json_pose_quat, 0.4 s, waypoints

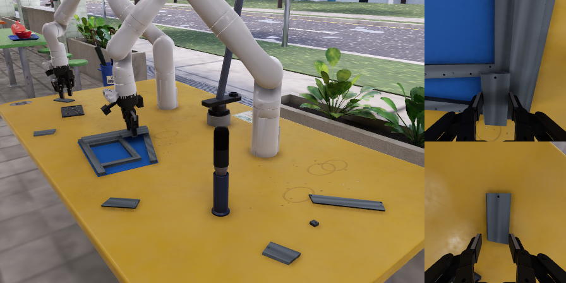R 414 -718 44, -4 -3 -100, -86 -51 4, 47. L 376 -54 48, -10 -10 -99, -13 -99 11, 43. Camera 914 1144 536, -56 -73 -39, -79 61 0
{"right": {"position": [0.414, -0.718, 0.044], "rotation": [0.021, 0.868, -0.496, -0.009], "gripper": 0.047}, "left": {"position": [0.376, -0.054, 0.048], "rotation": [0.051, 0.995, -0.066, -0.048], "gripper": 0.043}}

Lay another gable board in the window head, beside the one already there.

{"left": {"position": [0.376, -0.054, 0.045], "rotation": [0.073, 0.994, -0.072, -0.047], "gripper": 0.037}}
